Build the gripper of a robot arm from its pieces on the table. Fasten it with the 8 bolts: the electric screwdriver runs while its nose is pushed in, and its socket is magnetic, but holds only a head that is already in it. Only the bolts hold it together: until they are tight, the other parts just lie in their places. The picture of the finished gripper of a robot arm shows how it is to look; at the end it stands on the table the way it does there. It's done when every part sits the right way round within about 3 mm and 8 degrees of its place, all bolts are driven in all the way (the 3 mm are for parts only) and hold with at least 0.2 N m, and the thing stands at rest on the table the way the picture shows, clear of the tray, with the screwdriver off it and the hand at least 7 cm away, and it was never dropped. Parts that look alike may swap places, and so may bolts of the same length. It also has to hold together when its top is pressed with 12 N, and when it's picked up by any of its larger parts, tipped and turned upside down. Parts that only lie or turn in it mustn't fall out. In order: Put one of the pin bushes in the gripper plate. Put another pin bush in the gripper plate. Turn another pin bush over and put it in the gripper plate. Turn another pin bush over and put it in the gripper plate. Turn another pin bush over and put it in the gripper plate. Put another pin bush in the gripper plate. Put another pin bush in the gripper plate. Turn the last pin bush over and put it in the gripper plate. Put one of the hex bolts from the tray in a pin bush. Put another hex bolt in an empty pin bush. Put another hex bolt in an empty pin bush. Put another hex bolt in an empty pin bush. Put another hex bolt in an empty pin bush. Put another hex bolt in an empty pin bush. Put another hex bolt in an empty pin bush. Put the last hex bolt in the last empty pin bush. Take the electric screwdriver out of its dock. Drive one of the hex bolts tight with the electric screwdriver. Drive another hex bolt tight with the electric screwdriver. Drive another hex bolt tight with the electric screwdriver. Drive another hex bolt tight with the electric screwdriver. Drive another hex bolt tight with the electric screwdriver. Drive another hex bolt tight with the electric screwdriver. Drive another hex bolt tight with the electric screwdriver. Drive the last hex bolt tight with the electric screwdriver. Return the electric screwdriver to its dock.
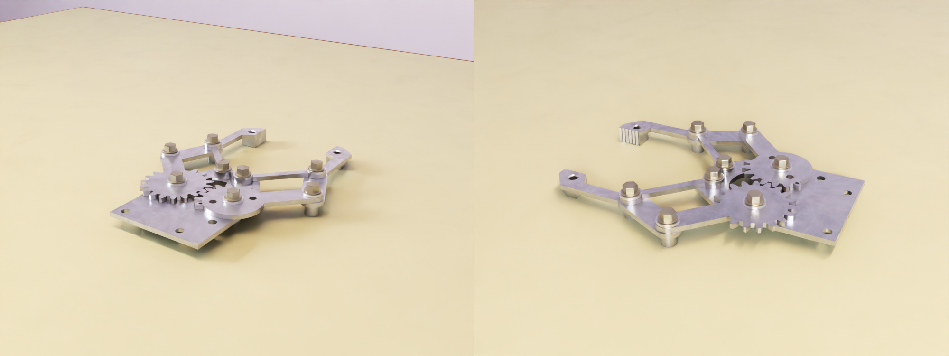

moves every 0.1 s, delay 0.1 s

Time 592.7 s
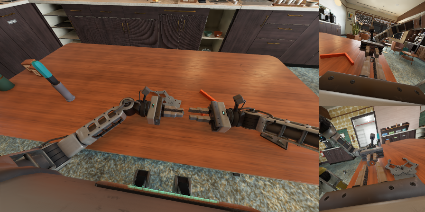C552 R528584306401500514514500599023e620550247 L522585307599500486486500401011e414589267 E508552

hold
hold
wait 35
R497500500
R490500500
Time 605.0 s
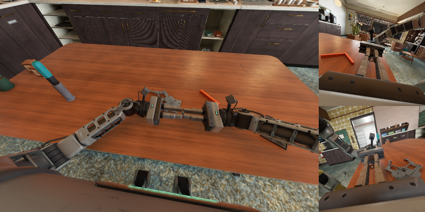C552 R522585307401500514514500599017e618552250 L518585307599500486486500401022e412589266 E508552

L461503507501500506505
R502499500500500499500 L453503508501500511500
R507496501501498497500 L449504508502500517497
R506491505504495494500 L447505508503500522500
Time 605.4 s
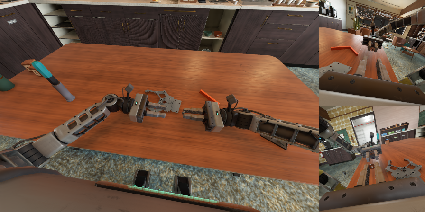C552 R523584307401502513513499599016e619551250 L500587310598516486486500401024e397579265 E508552

R497483513508491488500 L445506508504501524500
R489478519510488483500 L444506507504501525500
R487477524511486481500 L444505507503500525500
R487477525512485481500 L444504506503500525500
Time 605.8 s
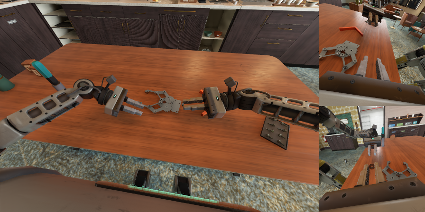C552 R520574316404526495491483598017e616540262 L472589314583555488486500401024e382560265 E508552

R487478523512486481500 L444505507503500525500
R486481521512486481500e475463535 L445505507503500524500
R486486519512486481500 L447505507503500523500
R484492517512486481500 L453504507503501521500
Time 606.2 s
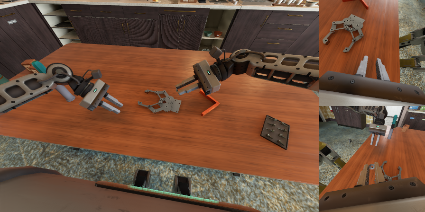C552 R515567324416551484467473590017e605525278 L451591317561579491486500401024e376545263 E508552

R483499515512486481500 L463502506502501516500
R482505514512486481500 L474502505502500511500
R480510512512486481500 L483502503501500508500
R479517510512486481500 L489501501501500505500
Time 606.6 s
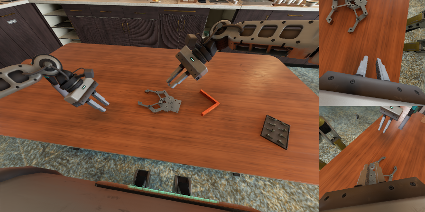C552 R507569330438576479440472575017e589515289 L439592319545589494485500401024e374541262 E508552

R479523508512486481500 L493500501501500503500
R478528506512486481500e452490514 L495500500500500502500
R476533505512486481500
R474536504512485482500
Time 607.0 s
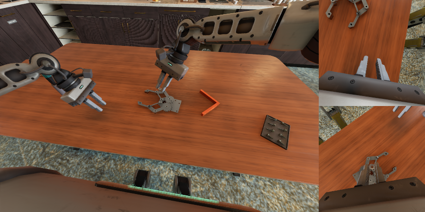C552 R497581333467593484419481555017e567512296 L437592319542591494486500401024e374540262 E508552

R474538504512485482500
R477537505512487483500
R481535504510489485500
R487532502507492489500e469522499
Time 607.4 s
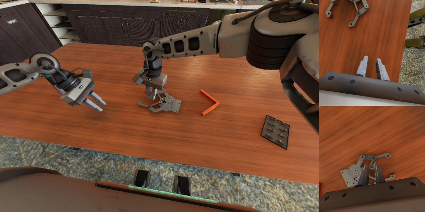C552 R486599335497600497406498534017e544517297 L437592319542590494486500401024e374541262 E508552

R493525500504496495500e487523500 Le500500500
R498519500502499499500
R500513500
R500507500
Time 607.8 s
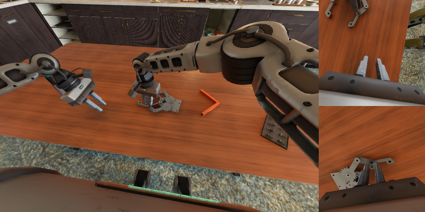C552 R485606335500600500405500532017e540524297 L437591319542590494486500401024e374540262 E508552

R501505500
R501504500
hold
R500500500
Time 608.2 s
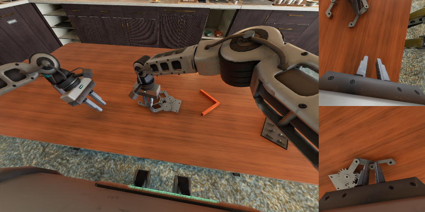C552 R485607335500600500405500532017e540525297 L437592319542590494486500401024e374540262 E508552

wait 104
R500501500
R500503500
R500505499
R500505499
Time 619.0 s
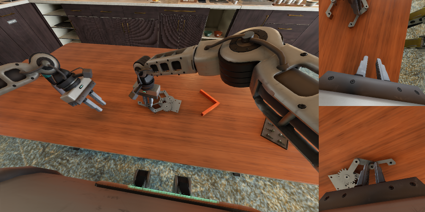C552 R485608335500600499405500532017e540525297 L437592319542590494486500401024e374540262 E508552

R500503500
R500502500
R500502500
hold
